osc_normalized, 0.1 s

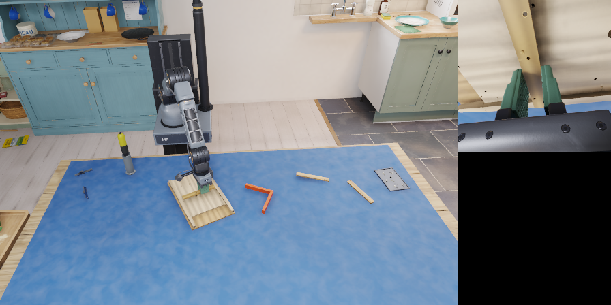R 540 155 47, 1 1 -100, -91 -41 -1, 20. Base. Camera 1633 240 1085, -79 3 -61, 5 100 -3

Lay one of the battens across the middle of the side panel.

[-0.005, -0.003, -0.019, -0.004, 0.006, -0.007, 1.00, 0.000, 0.000, 0.000]
